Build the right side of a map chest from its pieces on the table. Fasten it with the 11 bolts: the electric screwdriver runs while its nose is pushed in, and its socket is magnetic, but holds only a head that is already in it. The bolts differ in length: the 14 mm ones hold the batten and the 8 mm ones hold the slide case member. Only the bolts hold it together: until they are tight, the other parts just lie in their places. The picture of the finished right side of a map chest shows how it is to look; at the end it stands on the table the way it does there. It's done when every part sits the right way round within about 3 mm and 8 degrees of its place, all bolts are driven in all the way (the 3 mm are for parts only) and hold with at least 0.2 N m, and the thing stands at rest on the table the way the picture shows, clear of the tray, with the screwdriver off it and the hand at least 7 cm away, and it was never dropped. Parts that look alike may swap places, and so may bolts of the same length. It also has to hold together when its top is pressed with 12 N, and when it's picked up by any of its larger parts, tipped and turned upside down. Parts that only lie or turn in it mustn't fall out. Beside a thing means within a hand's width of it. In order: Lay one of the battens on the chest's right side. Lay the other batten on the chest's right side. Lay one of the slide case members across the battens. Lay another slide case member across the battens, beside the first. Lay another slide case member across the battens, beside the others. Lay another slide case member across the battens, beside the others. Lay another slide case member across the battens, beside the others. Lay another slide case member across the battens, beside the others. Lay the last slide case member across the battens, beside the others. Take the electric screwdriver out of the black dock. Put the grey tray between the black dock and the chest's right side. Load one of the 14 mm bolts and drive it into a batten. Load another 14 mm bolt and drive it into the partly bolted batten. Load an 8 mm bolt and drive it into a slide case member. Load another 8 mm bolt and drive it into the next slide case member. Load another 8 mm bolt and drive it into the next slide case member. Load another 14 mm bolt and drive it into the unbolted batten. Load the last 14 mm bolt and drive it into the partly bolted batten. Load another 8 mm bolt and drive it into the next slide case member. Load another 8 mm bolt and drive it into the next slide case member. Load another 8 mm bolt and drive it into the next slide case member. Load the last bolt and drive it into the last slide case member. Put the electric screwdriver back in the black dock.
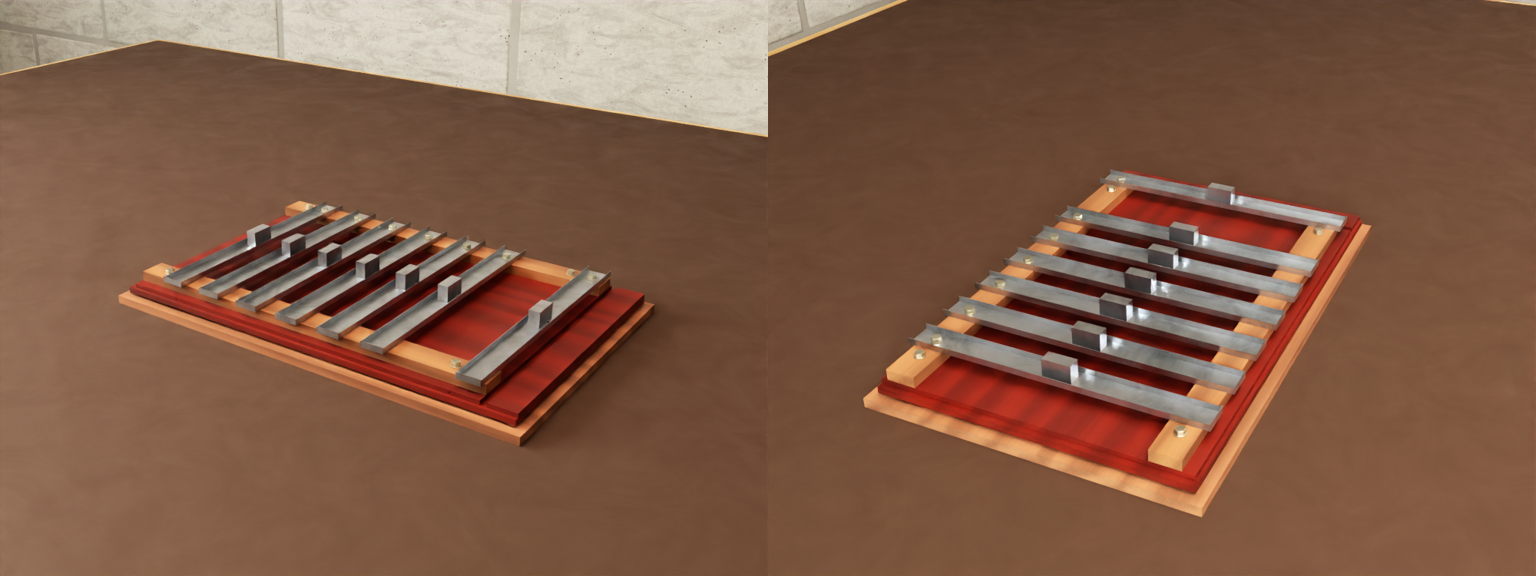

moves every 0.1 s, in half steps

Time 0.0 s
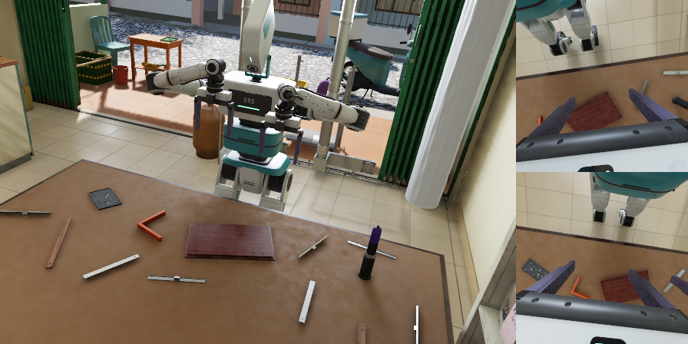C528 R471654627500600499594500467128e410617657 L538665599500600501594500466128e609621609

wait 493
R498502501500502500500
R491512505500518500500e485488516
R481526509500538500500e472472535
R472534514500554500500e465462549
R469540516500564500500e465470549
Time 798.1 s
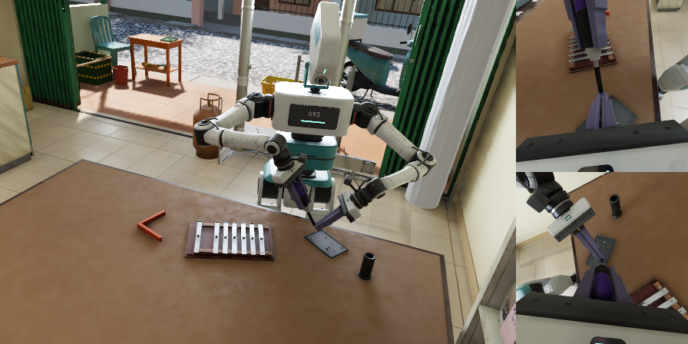C528 R565692562550587499435537434030e467644602 L578716562430571501502500600002e684661608

R500500497541572499500
R499498498541572499500
R500498500540572500500
R500498500534558500500
R500498500513522499500
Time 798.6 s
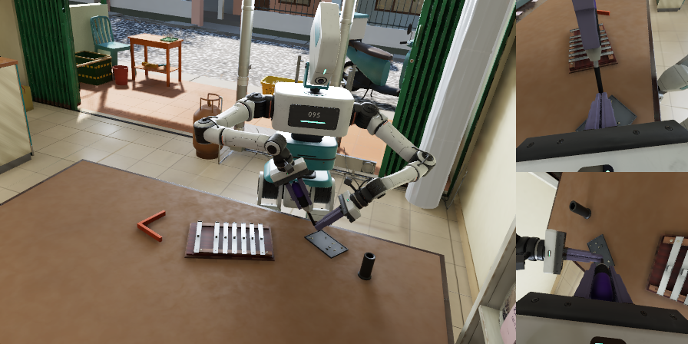C528 R565692562550587499413550497030e467642601 L578716562430571501502500600002e684661608

R500498500494494500500
hold
R497496500499496498500
hold
hold
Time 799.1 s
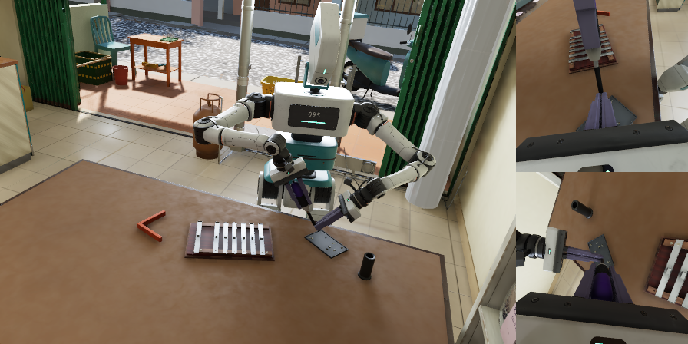C528 R565691562550586499414550491030e467643602 L578716562430571501502501600002e684661608

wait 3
R500498500
R503502500
R503504500
R503504500
hold
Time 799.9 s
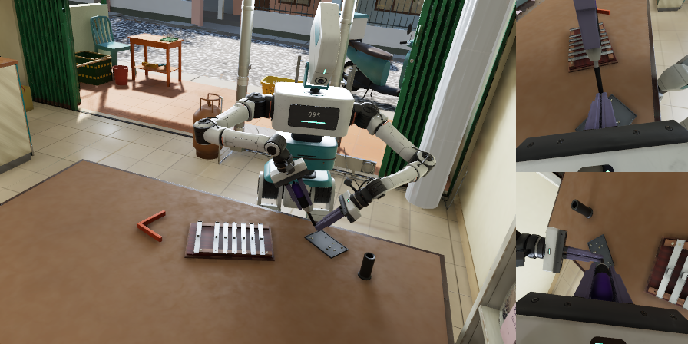C528 R565692562550586499414550491030e467643602 L579716562430572501502500600002e684661608

hold
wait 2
L497498500500500503514
L497498500500500503510
hold
L498496501500500500500
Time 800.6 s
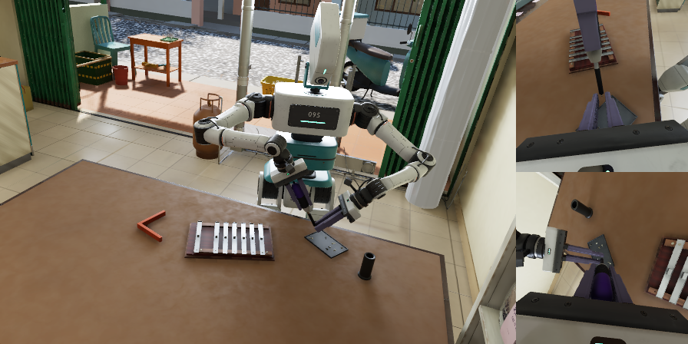C528 R565692562550586499414550491030e467643601 L578716562429571501502500600013e684662609

hold
hold
L502502499
hold
hold
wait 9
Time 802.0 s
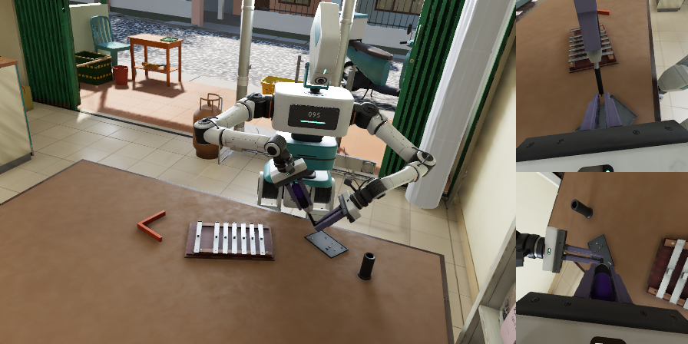C528 R565692562550586499414550491030e467643602 L578716562430571501502500600012e684661608

hold
hold
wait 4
R498496501
R492482499 L504496502
R480468499498498501500 L508492501499502498500
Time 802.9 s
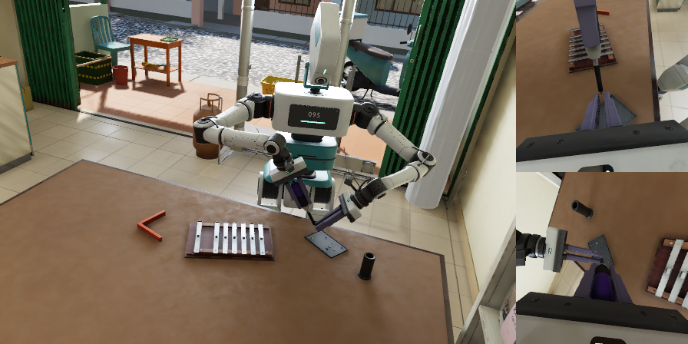C528 R564690562550586499414550490030e467643602 L579716562430571501502500600012e684661609

R467470489490482506500 L513496499488512492500
R456480480482464513500 L516504500477526486500
R448490471476452515500 L515510503472536480500
R448502468475444517500 L512516505469540477500
R447508466473440518500 L511518504468542475500
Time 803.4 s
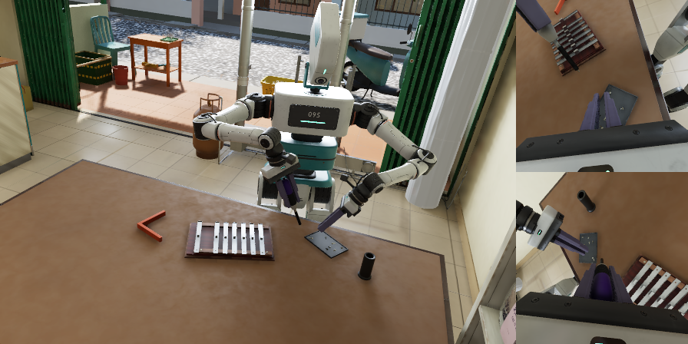C528 R551687555539592500421533448030e466639602 L583718562443582501532521592012e683658606

R450508467475438519500 L513518502471544475503
R450506467477438520500 L513516502473546475500e478480474
R448506468479438518500 L513518502475548474500
R448506468483436517500 L511518504478548474500
R447506466485436519500 L512516505481550475495
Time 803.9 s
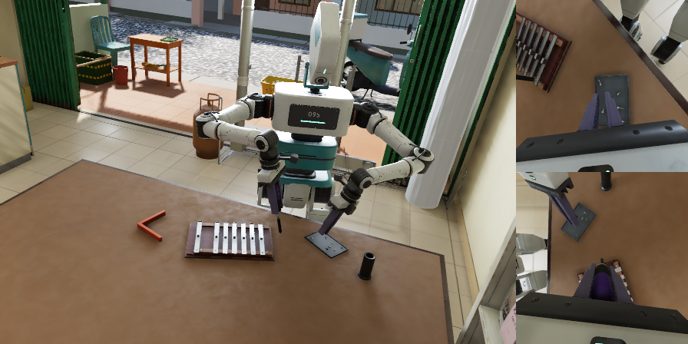C528 R537690547522598500463509408030e469636599 L586723563464593501574528561015e676654599

R447504466487436519500 L514514504482550476500
R448504468489434518500 L513514502485550476500
R450504467492434518500 L513516502489552475505
R450506467493436519500 L513516502489552475500
R457516471496442517500 L513516502492548475500
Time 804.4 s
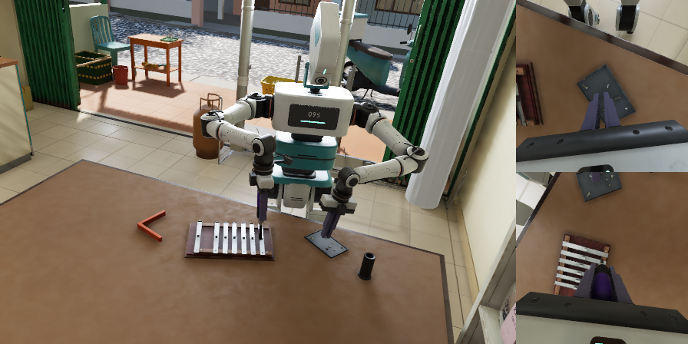C528 R522692537504600500522499402030e474634596 L589727564487599501598513515010e668651593

R462526477496452514500 L511512504494546478500
R478528487498472507500 L508510501498538483500
R492526497500490503500 L506508500499528487500
R500516500 L504504502499516493500
hold
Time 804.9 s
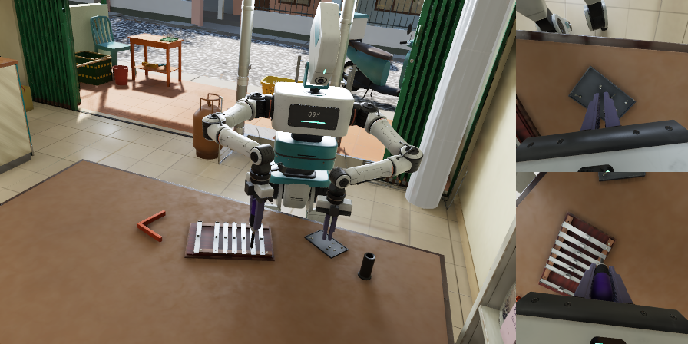C528 R518698535499600500539500408030e475636596 L591729564500600501599500488010e661649590

hold
hold
hold
hold
hold
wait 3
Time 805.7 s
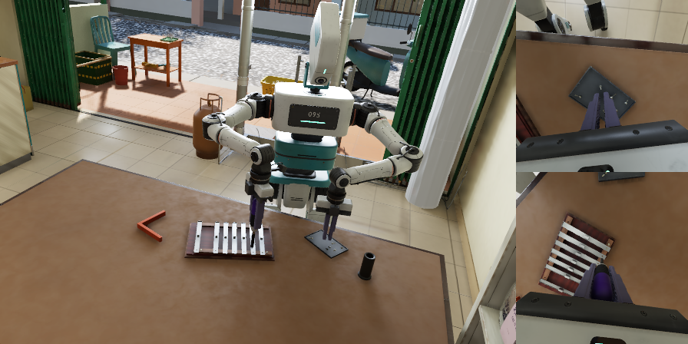C528 R518698535500600500539500408030e475636596 L591729564500600501599500488010e661649590

hold
hold
hold
hold
hold
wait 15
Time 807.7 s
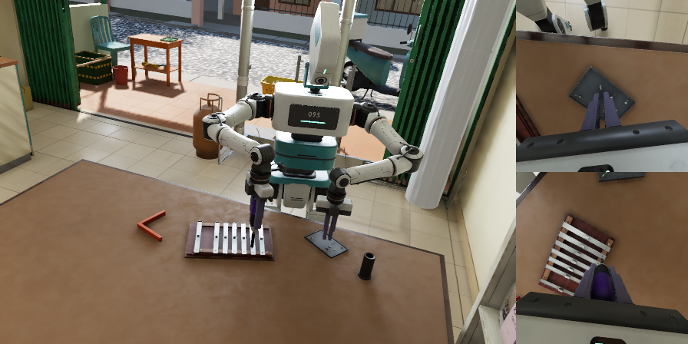C528 R518698535500600500539500408030e475636596 L591729564500600501599500488010e661649590

R503504500
R508510501
R510516502
R507516505
R504514505
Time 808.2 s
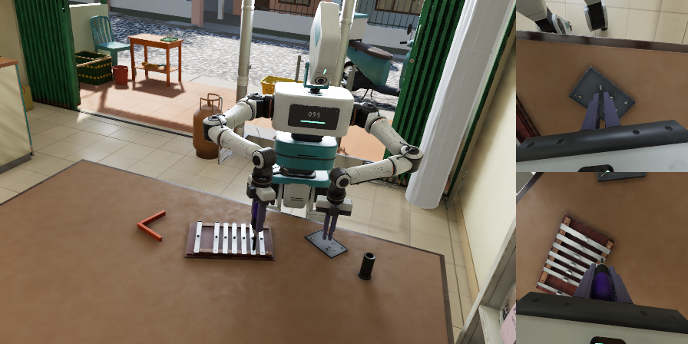C528 R520702536500600500539500408030e476637595 L591729564500600501599500488010e661649590

R501510502
R500504500
R500500500
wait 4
R498498501
hold
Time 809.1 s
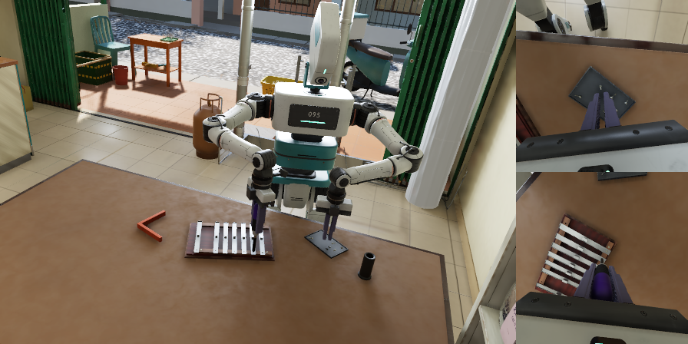C528 R520703536500600500539500408030e476638596 L591729564500600501599500488010e661649590

R500500500
R500502500
R498502494506500498500
R494504484518500493500
R503504485517500504500
R520506493504498523500
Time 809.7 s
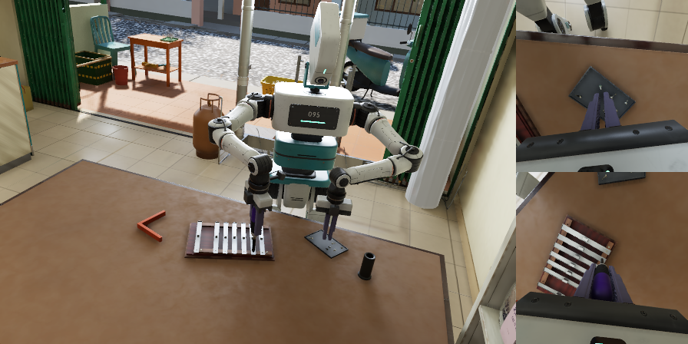C528 R520703533501600510539509408030e483638592 L591729564500600501599500488010e661649590

R523504509487498527500
R513504524473498515500
R497504530470500497500
R480504526476500478500e400504555
R472504514488498468500
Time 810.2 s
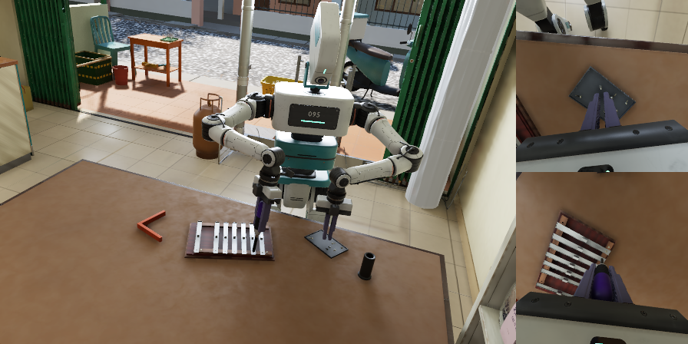C528 R521704538494599488539492408030e471637598 L591729565499600501599501488010e661649590

R470504497508498467500
R477504480524498476500
R494504471533500495500
R509502474532500512500
R525502486519498528500
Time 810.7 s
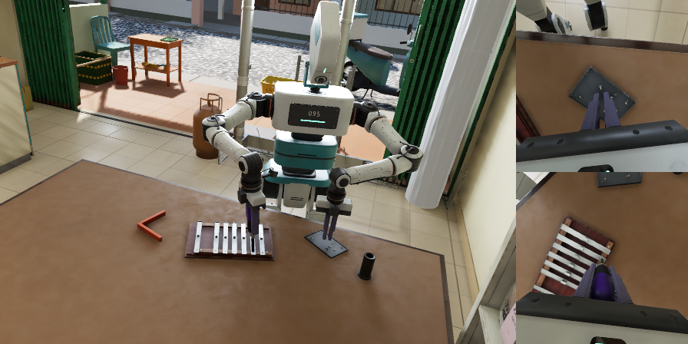C528 R518704534509599509539505408030e478637594 L591729564500600501599500488010e661649590

R530504501502498536500
R526502517482498531500
R514502528472498516500
R494502527475498493500
R480502517487500479500
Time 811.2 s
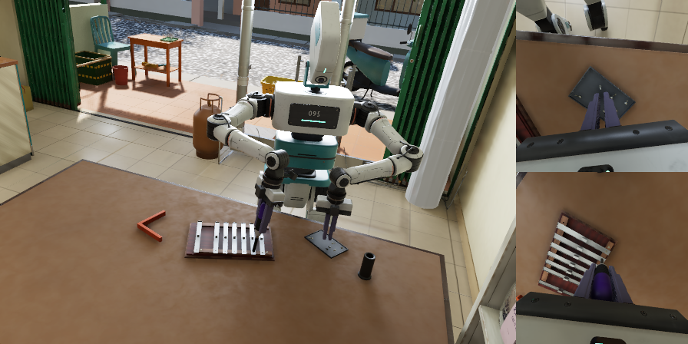C528 R522704537490599493539498408030e477635595 L591729565499600501599501488010e661649590

R483500499506500482500
R491500487518500490500
hold
R502502499503500500500
hold
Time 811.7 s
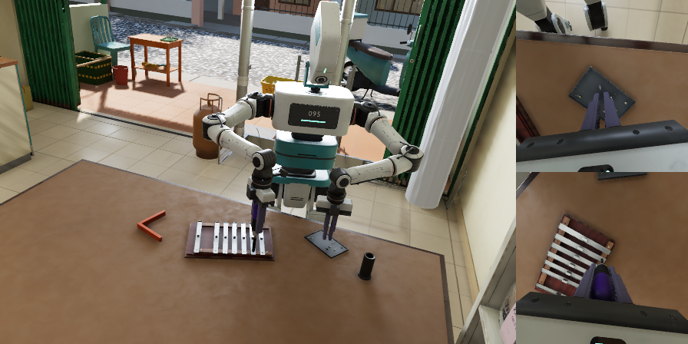C528 R520703536499600499539499408030e475636596 L591729565500600501599500488010e661649590

hold
hold
hold
R500504503
R500506503
R498510504
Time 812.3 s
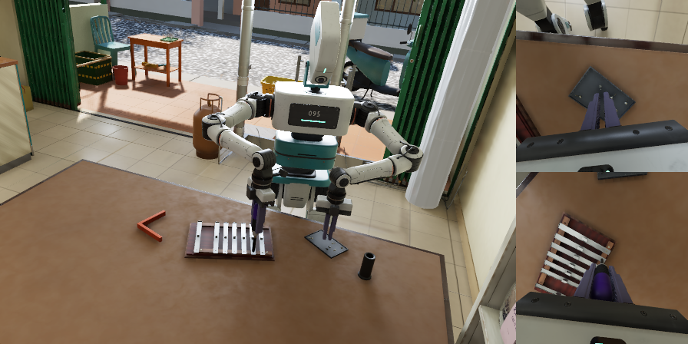C528 R520704536499600498539499408030e475636596 L591729565500600501599501488010e661649590

R500514506
R500514503
hold
hold
hold
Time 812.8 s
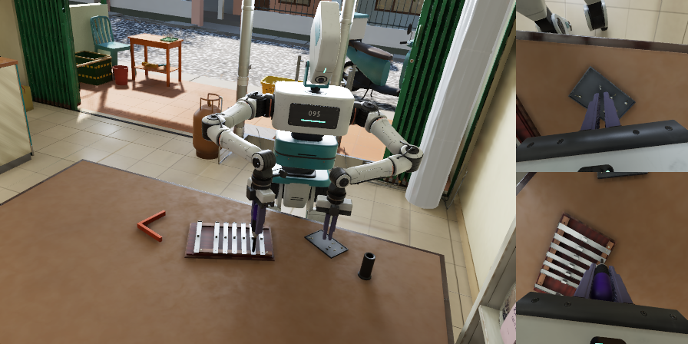C528 R520704536499600498539498408030e474637596 L591729565500600501599501488010e661649590

R500510503
hold
hold
R497510503
hold
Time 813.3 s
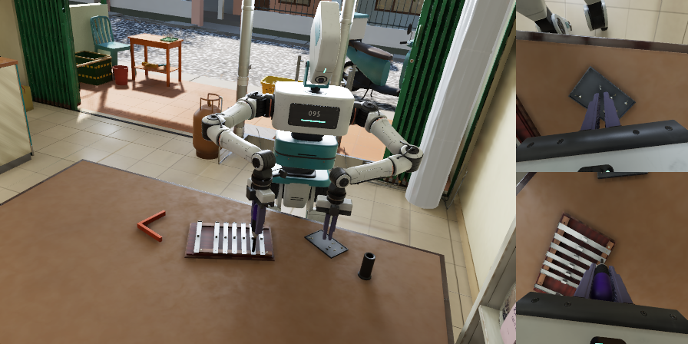C528 R520704536500600498539498408030e474637596 L591729565500600501599501488010e661649590

R500512503
hold
hold
hold
hold
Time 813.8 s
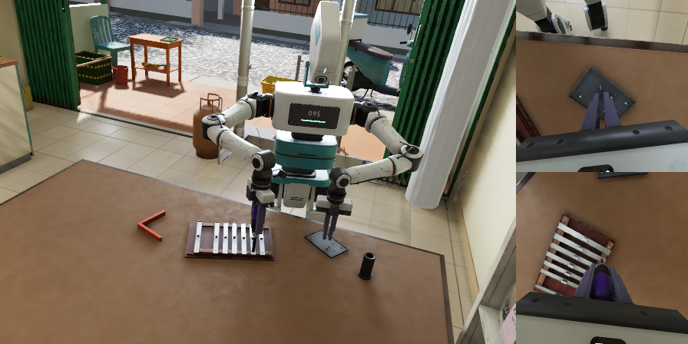C528 R520705536500600498539498408030e474637596 L591729565500600501599501488010e661649590

hold
hold
hold
hold
R501512502
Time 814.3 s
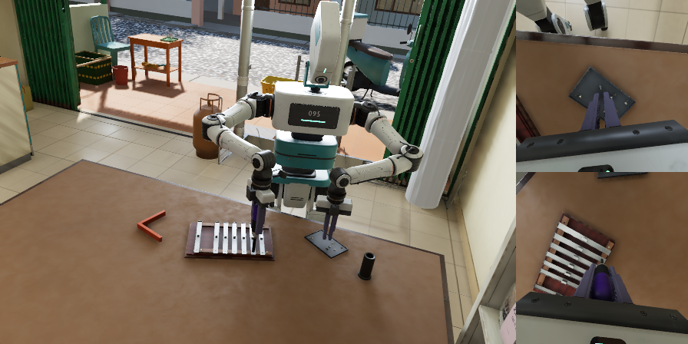C528 R520705536499600498539499408030e474637596 L591729565500600501599501488010e661649590

R501510502
R500504500
R500498500
R500498500
hold
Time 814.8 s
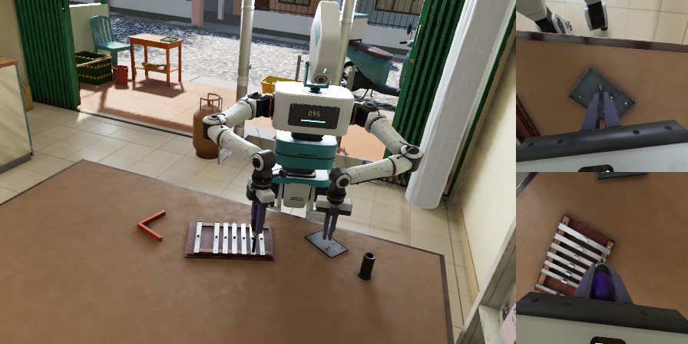C528 R520704536499600499539499408030e475636596 L591729565500600501599501488010e661649590

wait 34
R500506500
R500508503
R500510503
R500514503
R500514503
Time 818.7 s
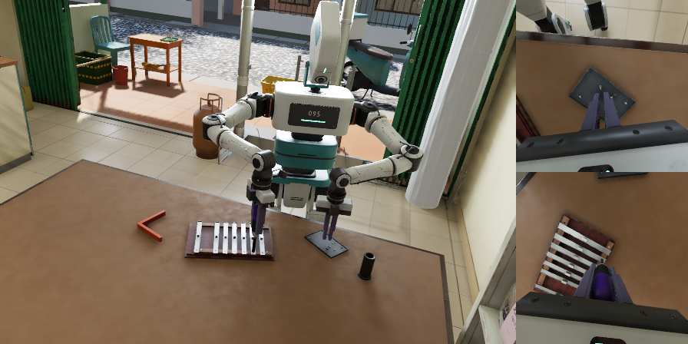C528 R520705536499600498539499408030e475637596 L591729565500600501599501488010e661649590

R500512503
R498512501
hold
hold
hold
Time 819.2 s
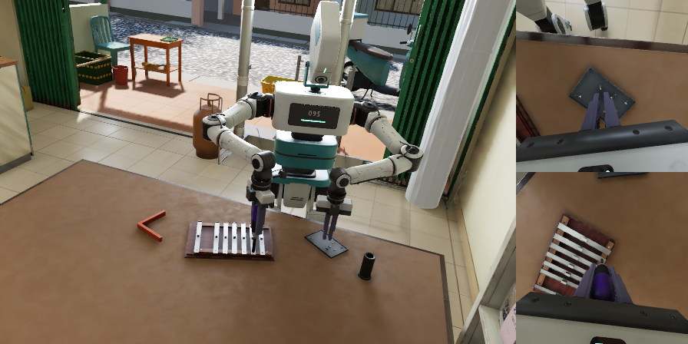C528 R520705536500600499539499408030e475637596 L591729565500600501599501488010e661649590

hold
L499500498
hold
hold
hold
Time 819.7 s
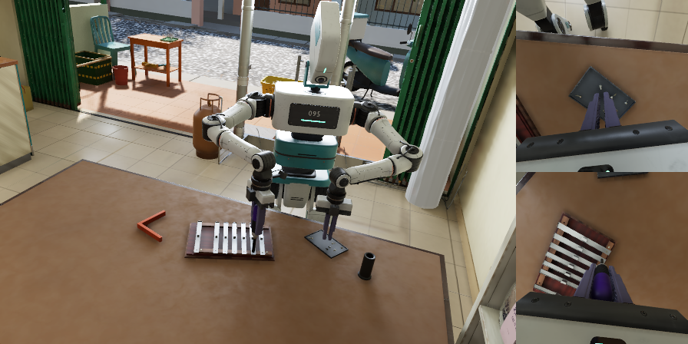C528 R520705536500600499539499408030e475637596 L591729565500600501599501488010e661649590

R498510504
hold
hold
hold
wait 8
R498508501
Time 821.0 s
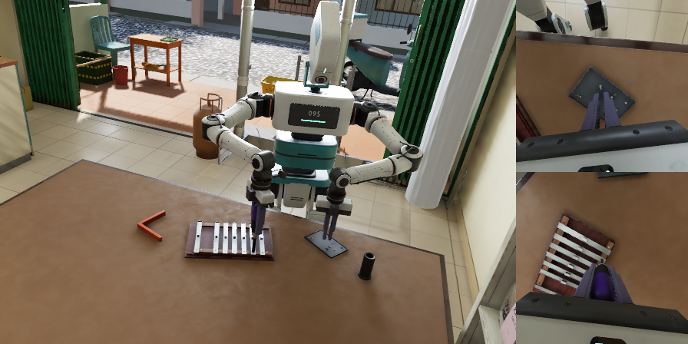C528 R520705536500600498539498408030e474637596 L591729565500600501599501488010e661649590

R500500500
R502496499
R502498499
R500500506494500500500
R499500517479500500500
